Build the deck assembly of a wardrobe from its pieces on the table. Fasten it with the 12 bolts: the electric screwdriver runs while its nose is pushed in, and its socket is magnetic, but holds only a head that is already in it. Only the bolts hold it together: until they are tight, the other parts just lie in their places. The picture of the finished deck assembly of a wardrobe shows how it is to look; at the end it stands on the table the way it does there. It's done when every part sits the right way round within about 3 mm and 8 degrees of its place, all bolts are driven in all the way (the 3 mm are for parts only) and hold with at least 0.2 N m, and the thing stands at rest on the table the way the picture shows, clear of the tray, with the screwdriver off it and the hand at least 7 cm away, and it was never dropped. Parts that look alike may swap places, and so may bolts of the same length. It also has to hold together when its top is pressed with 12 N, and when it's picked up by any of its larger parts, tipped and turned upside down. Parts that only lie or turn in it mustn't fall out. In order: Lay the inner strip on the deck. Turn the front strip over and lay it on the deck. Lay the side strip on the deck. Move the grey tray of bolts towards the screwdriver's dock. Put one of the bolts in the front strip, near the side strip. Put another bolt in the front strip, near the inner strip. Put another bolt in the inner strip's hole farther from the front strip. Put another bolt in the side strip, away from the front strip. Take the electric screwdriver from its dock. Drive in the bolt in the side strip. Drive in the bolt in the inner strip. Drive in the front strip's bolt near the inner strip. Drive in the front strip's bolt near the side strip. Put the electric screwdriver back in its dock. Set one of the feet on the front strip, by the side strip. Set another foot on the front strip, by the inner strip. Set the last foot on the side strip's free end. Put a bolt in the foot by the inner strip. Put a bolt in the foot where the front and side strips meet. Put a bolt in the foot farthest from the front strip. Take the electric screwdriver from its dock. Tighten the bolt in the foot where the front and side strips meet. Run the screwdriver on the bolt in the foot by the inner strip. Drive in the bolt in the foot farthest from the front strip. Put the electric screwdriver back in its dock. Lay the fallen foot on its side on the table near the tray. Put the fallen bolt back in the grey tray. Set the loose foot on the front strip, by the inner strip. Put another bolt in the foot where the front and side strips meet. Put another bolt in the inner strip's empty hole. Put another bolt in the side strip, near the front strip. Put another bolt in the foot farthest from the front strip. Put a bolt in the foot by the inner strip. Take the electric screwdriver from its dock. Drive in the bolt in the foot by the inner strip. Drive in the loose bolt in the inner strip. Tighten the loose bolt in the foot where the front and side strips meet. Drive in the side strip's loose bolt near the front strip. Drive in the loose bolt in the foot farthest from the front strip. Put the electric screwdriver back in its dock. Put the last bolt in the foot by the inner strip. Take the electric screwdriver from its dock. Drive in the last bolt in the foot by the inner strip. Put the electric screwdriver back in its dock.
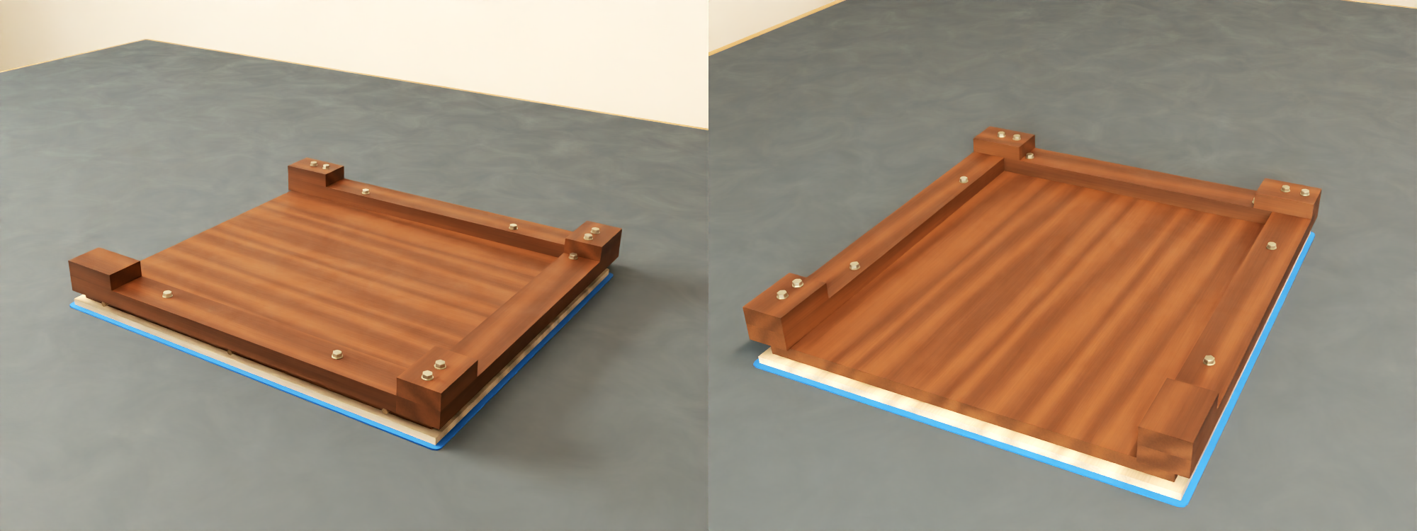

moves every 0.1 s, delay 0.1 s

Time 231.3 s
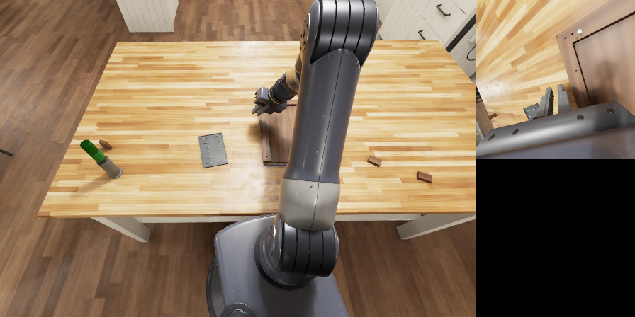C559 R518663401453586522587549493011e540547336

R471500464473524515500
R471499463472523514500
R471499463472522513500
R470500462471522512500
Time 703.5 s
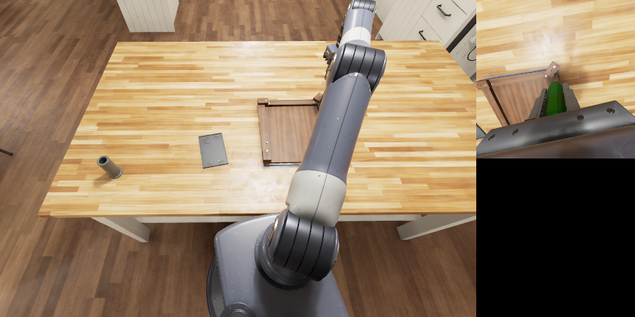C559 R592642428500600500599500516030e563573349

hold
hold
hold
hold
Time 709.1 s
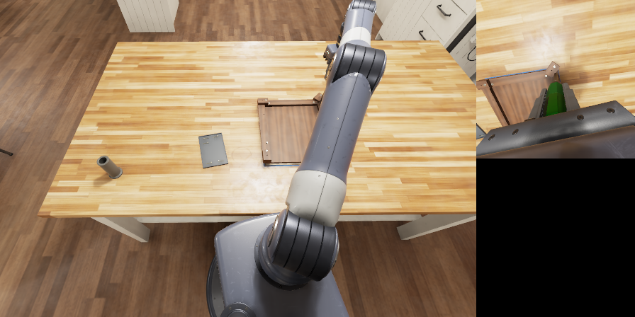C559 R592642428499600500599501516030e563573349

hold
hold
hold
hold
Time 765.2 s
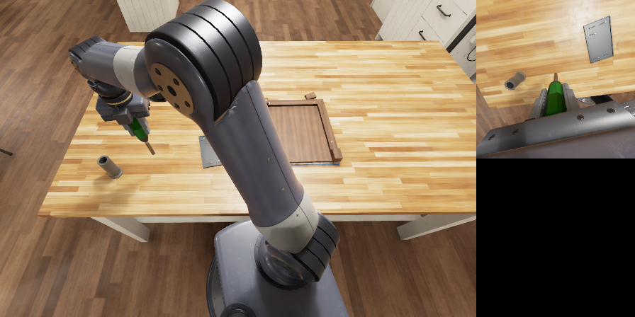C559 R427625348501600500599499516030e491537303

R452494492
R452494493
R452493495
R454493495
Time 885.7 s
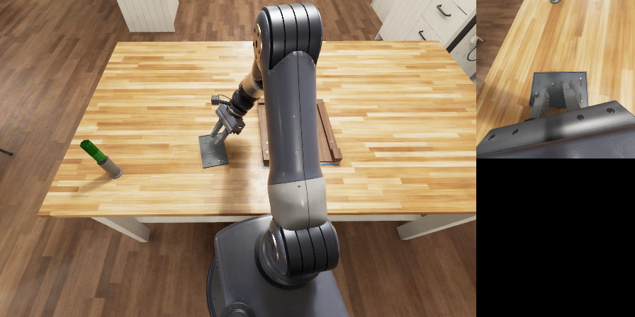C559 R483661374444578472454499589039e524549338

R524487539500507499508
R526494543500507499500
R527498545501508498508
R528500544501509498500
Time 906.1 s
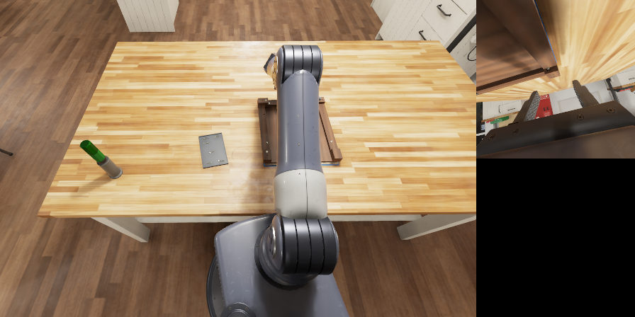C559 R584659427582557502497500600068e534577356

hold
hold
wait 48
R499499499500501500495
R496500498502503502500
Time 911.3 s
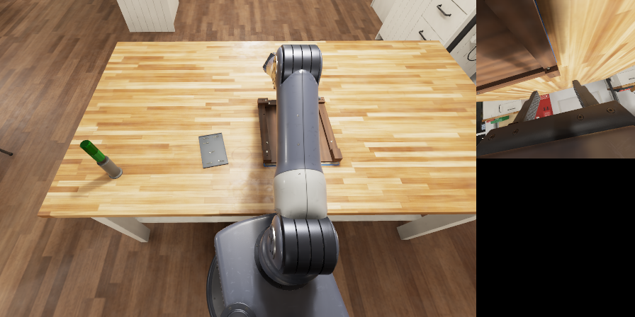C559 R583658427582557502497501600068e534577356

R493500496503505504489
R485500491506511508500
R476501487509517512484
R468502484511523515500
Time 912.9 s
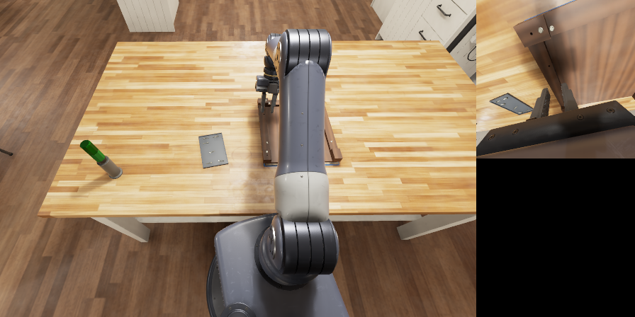C559 R528660401488591460599510493022e534566351

R460498483491535509495
R460502484488535509500
R461507485487535509496
R463511485486534509500
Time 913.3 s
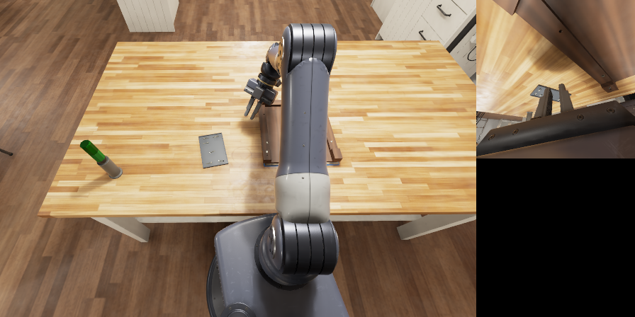C559 R508661394453580462576515437012e535563349

R465512486485533509500
R468514488485530508500
R473514489487525507500
R480512491490518505500
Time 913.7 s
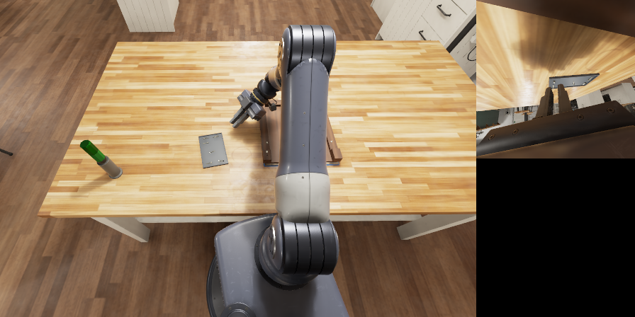C559 R495666389432567471544506410012e535563349

R488507494493511503500
R494504496496506502500
hold
hold
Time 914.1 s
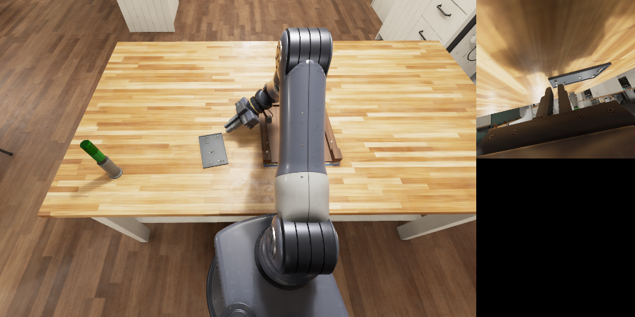C559 R490669387425561476530499405012e534565350

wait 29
R500499499
R497500499
R493501498
R487503495
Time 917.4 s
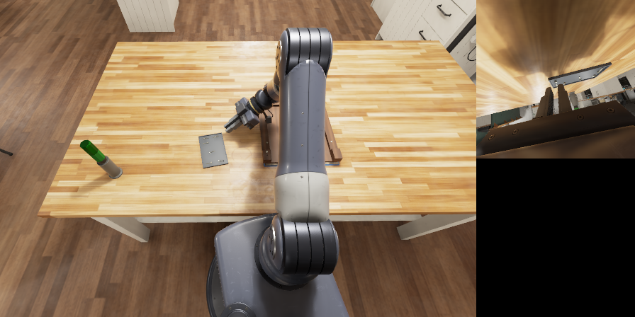C559 R490669387425562476530500405012e533565351

R483504493
R483504493
R486505495
R490505497501499501500
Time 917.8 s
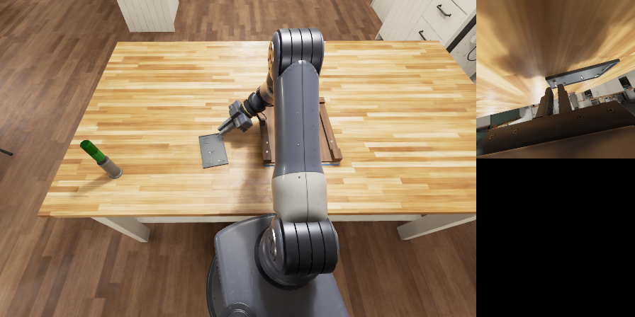C559 R483671385425562476531499405012e529566351

R494505498
R497504499500500500500
R498503499
hold
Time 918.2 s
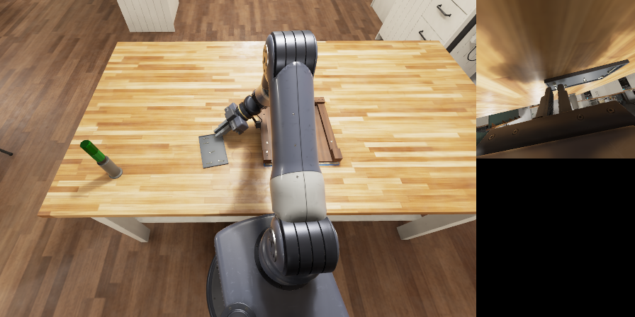C559 R480674384425561475531500405012e528567351

R501500499
R501500499500500500497
R500500499500500500505
R500499499
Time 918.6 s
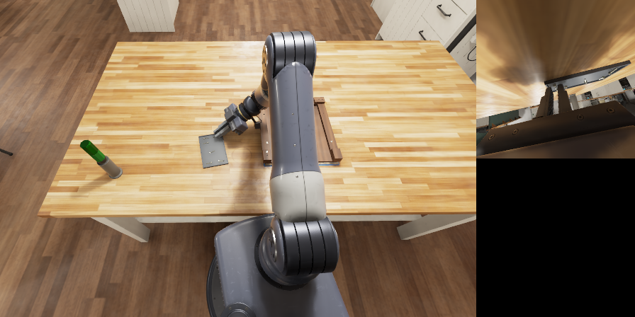C559 R480674384425561475531500405008e527568352

hold
R501499497
hold
R501501499
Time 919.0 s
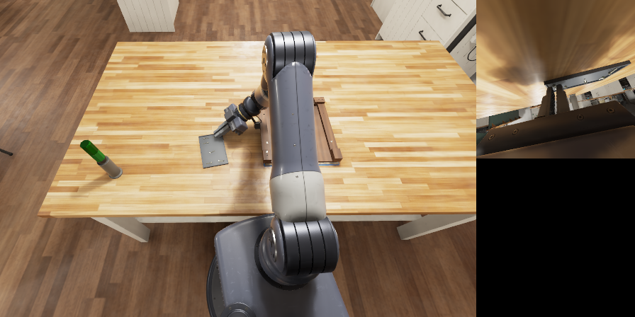C559 R480674383425561475531500405007e527567351

R501502499
R501502499
hold
hold
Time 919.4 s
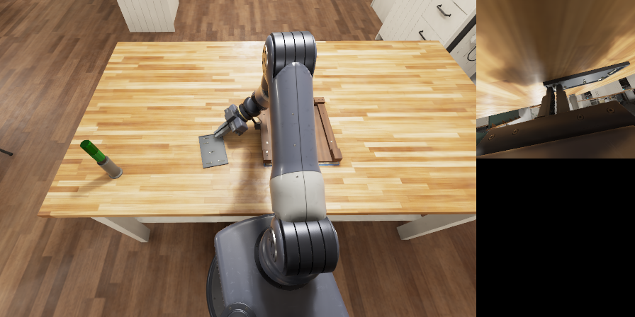C559 R480675383425561475531500405007e528568352

R500500499500500500495
hold
hold
hold
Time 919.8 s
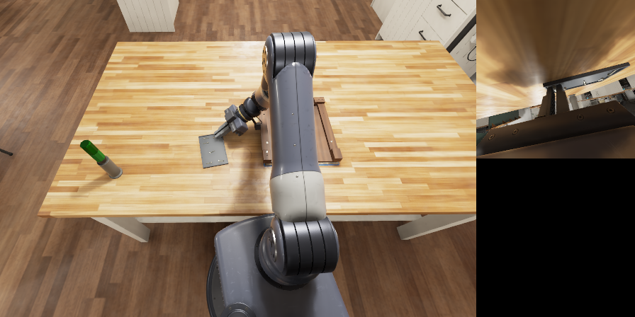C559 R480675383425561475531500405006e528568352

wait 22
R500499500
R500496500
R502490501500500499500
R504483503499499496500
R509479508498496492500
R516475514496494487500
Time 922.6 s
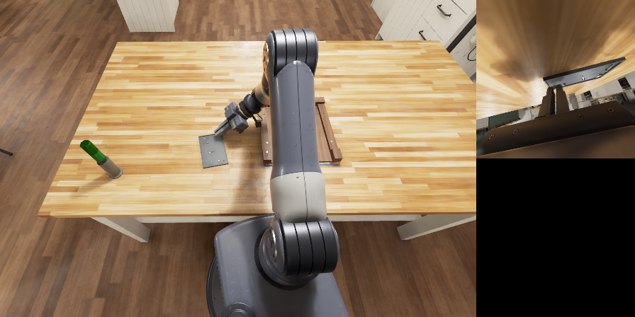C559 R481671384427563474532498405006e528565350

R524476520495493481500
R532481526495493474500
R538488531496495468500
R540496533499498465500
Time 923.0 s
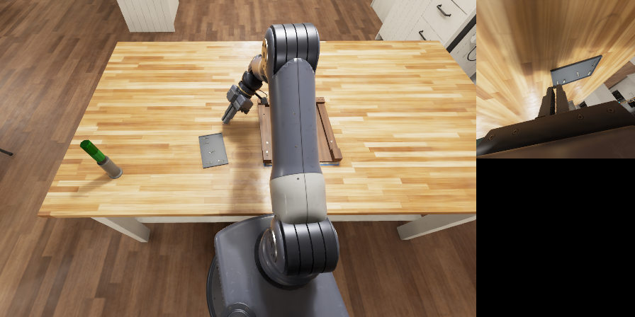C559 R491662393450578463538482409006e526563349

R541500534503502463500
R540501533506505462500
R538500534509507463500
R536500535513509465500
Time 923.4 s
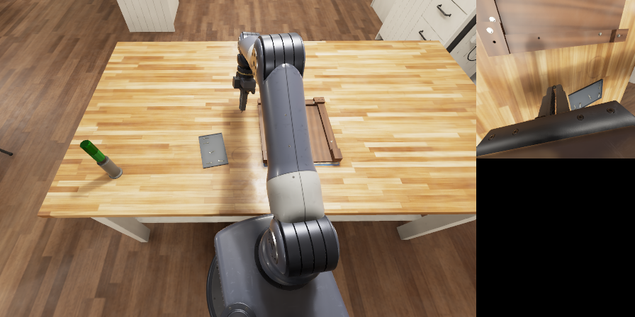C559 R510661410503594467518467407006e520572353

R534499534515510467500
R529499529515510472500
R522501522513508478500
R514504514510505485500
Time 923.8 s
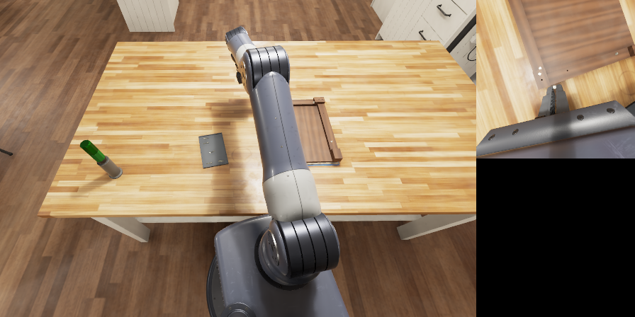C559 R523660422538591481494482402006e516579355

R507506506506503492500
R503506502502501496500
R501505500
hold
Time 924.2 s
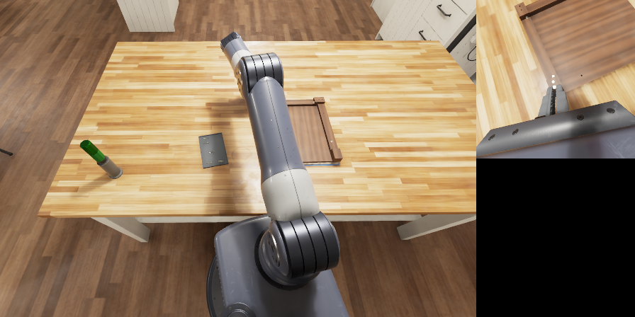C559 R527662426550585487486493401006e515583356

hold
hold
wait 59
R501499499501500500500
R501500499504500500500
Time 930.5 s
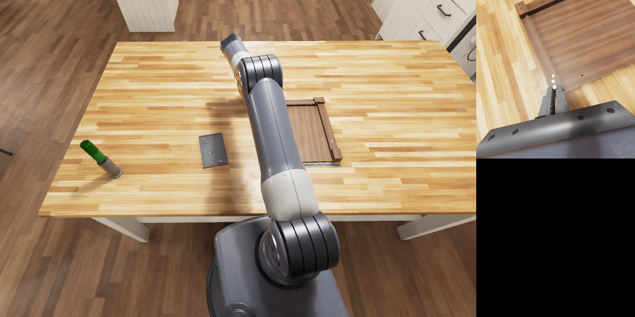C559 R527663426551585487487493401006e514583356

R501501499507500499500
R500501499506500499500
R500501499
R501501499
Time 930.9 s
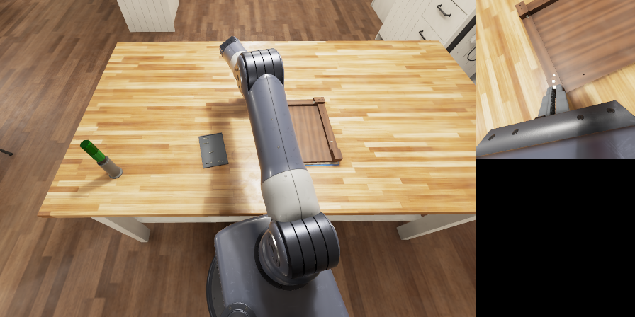C559 R527664426551585493487501401006e514579355

R502501499
R501501499
hold
R500501499
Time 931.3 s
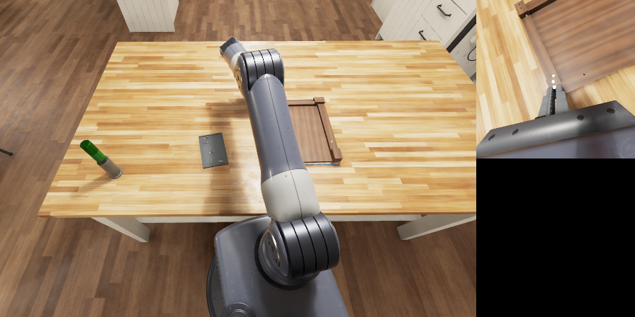C559 R527665426551585493486500401006e514580355

R501501499
hold
hold
hold
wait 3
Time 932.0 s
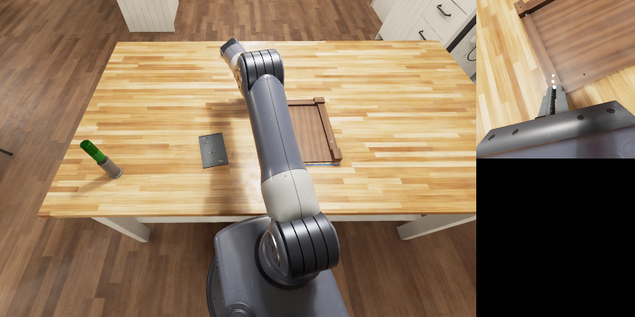C559 R527665426551585493486500401006e514580355

R500500500
R500501500
hold
R501501499
R501502499
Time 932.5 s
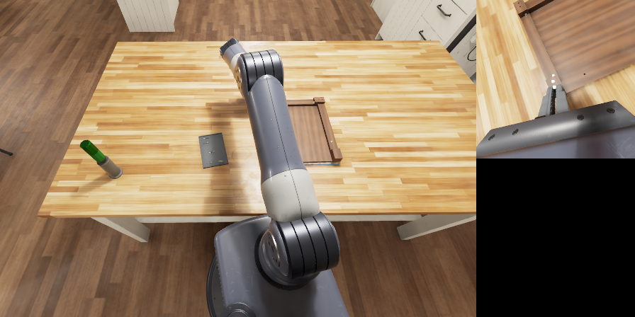C559 R527666426552585493486500401006e514580355

R500502499
R500501499
hold
R500499499500500500514
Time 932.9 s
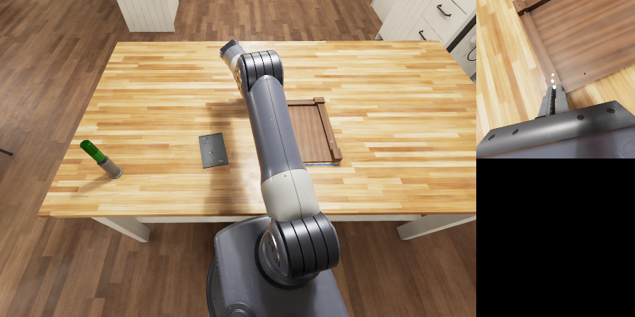C559 R527667426552585493486500401006e514581355

R500499499500500500505
hold
hold
hold
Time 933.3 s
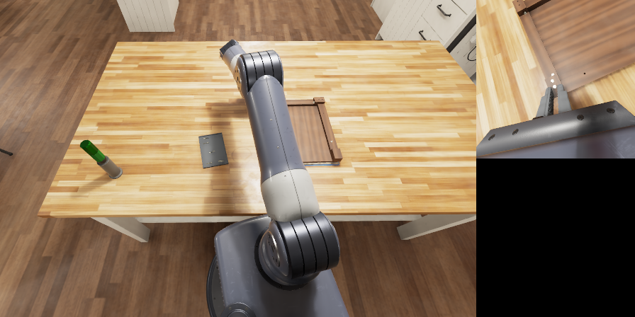C559 R527667426552585493487500401011e514581355

hold
hold
hold
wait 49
R501497500
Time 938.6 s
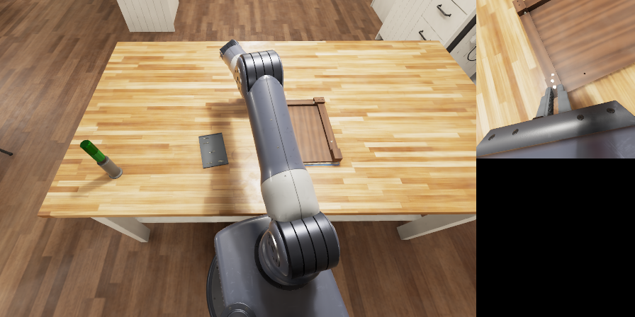C559 R527667426552585493487500401011e514581355

R500493499500500501500
R498490495500500503500
R495489489500499506500
R489490480500497512500
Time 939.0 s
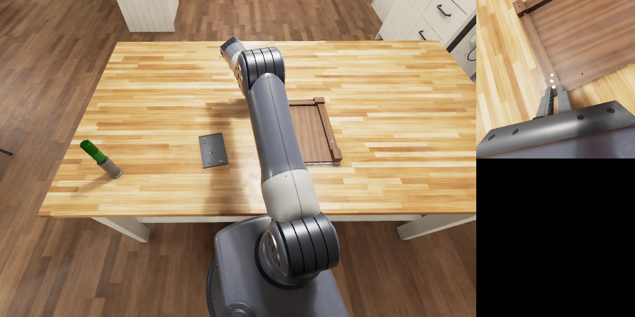C559 R526663424548588493487500401011e515575353

R483493471499496518500
R478497462498495523500
R474499456498494527500
R473498452498494529500
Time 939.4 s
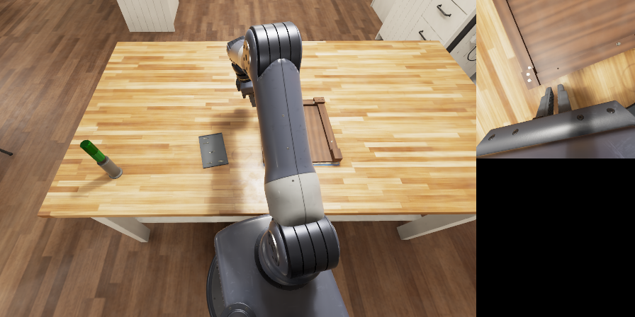C559 R518662411523597494494495400011e518561346

R473497451498494530500
R472498449498494530500
R473499451498494529500
R472501452498493529500
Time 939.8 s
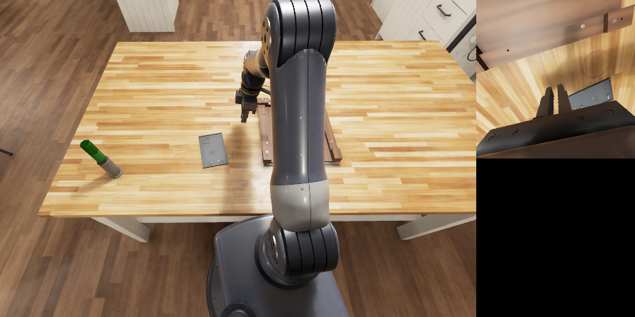C559 R504661387475596492508493401011e526544333

R472503452498493529500
R474506454498494529500
R476510455497494528500
R479512462498495524500
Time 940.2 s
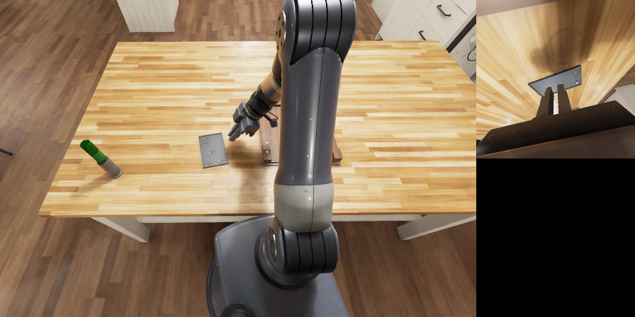C559 R494663370443581486518496402011e530543333

R481513468499496520500
R487511477499497514500
R492508486499498509500
R496504493
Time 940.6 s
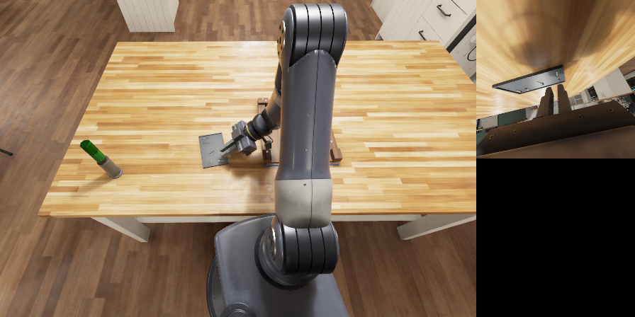C559 R487668358425563482524500403011e532551340

hold
hold
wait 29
R499500498
R496501497
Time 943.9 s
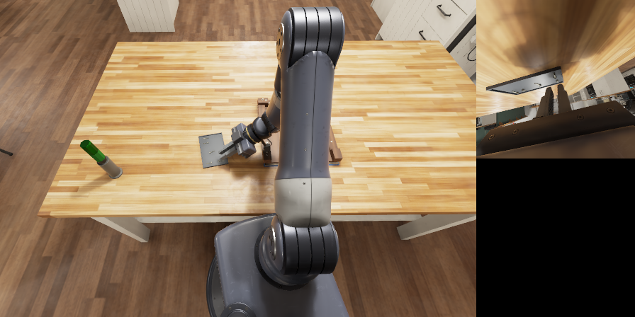C559 R486669357424562481524500403011e532552341

R491502495500501501500
R485504494500502501500
R483505494500503500500
R484505495500503500500
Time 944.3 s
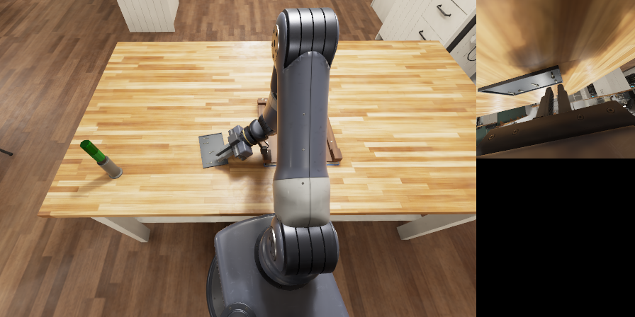C559 R482670355423561482523500403011e529553342

R487505495
R491505496500501500500
R495505498
R498503499
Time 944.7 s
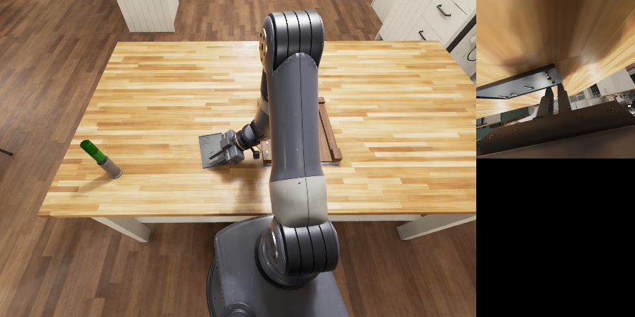C559 R477673353423561484520500402011e524555343

R499502500
hold
hold
R501499499500500500503
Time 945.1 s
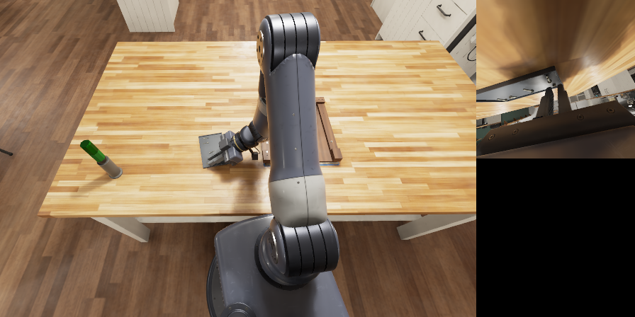C559 R476674353423561484519499402011e524556343

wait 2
R500500500
R499500501501500500503
R500501501501500500503
R501501500500500500495
R501502499
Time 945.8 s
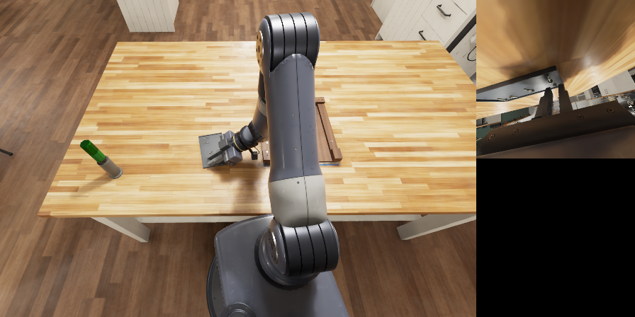C559 R476674354423562485519500402014e523556343

R501502500
hold
hold
R500502501501501500492
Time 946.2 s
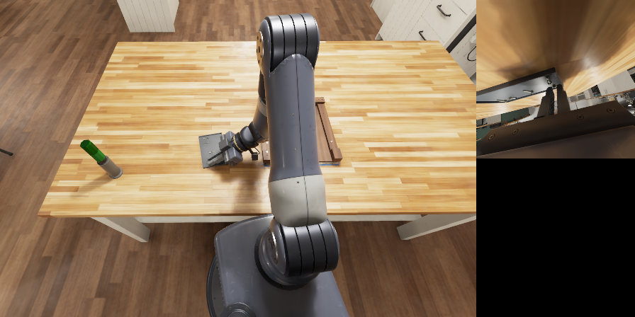C559 R476675354422561484520499402008e524556344

hold
hold
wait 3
R500502502501500499500
hold
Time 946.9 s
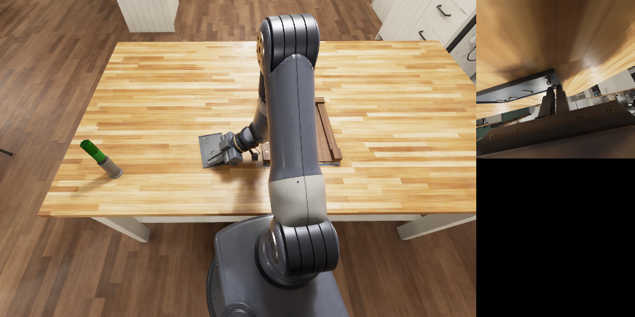C559 R476674353422561484519499402006e524556344

hold
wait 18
R500500502
R501497502
R504491504503500499500
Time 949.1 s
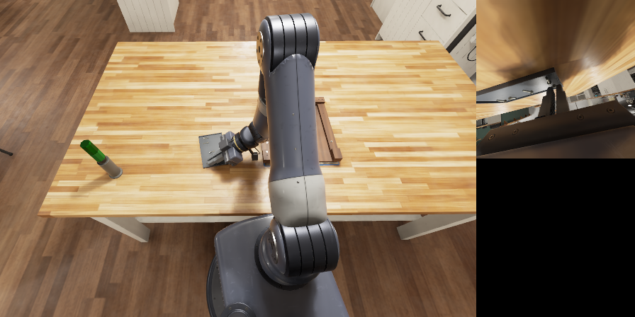C559 R476674354423561485519500402006e524556344

R509485504505498499500
R518482507508496498500
R527481512512495497500
R535481517516493495500
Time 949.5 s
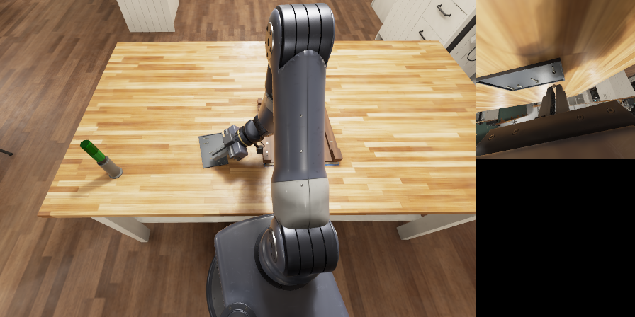C559 R482668357425565488523509403006e527550339

R540482520519492493500
R544486522521491492500
R545492522520490491500
R547497523520490490500
